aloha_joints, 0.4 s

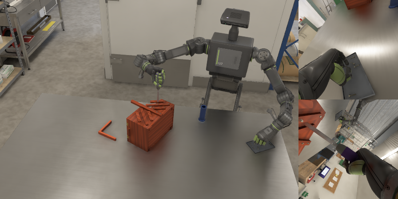R joints 74 51 -41 59 -50 71 30, 649 -317 1139, 90 41 -13, -42 90 -11, 0, tips 35 64 103, 20 37 69, 5 35 69, -9 32 64, -21 38 54. L joints 32 39 -17 79 71 -78 -38, 527 298 783, -7 -7 -99, -69 72 0, 0, tips 17 -36 107, 19 -58 107, 6 -44 74, -10 -40 66, -21 -39 60. Torso joints 364. Base. Camera 1996 96 2090, -76 -27 -60, -34 94 1
[0.567, 0.687, -0.296, 1.386, 1.240, -1.356, -0.664, 0.00, 0.017, -0.036, 0.107, 0.019, -0.058, 0.107, 0.006, -0.044, 0.074, -0.010, -0.040, 0.066, -0.021, -0.039, 0.060, 1.294, 0.888, -0.709, 1.033, -0.877, 1.247, 0.520, 0.00, 0.035, 0.064, 0.103, 0.020, 0.037, 0.069, 0.005, 0.035, 0.069, -0.009, 0.032, 0.064, -0.021, 0.038, 0.054, 0.364, 0.000, 0.000, 0.000]

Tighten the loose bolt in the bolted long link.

[0.567, 0.687, -0.296, 1.387, 1.240, -1.356, -0.663, 0.00, 0.017, -0.036, 0.107, 0.019, -0.058, 0.107, 0.006, -0.044, 0.074, -0.010, -0.040, 0.066, -0.021, -0.039, 0.060, 1.281, 0.887, -0.710, 1.036, -0.877, 1.240, 0.513, 0.00, 0.034, 0.066, 0.101, 0.021, 0.044, 0.058, 0.005, 0.044, 0.060, -0.010, 0.043, 0.053, -0.020, 0.038, 0.055, 0.364, 0.000, 0.000, 0.000]
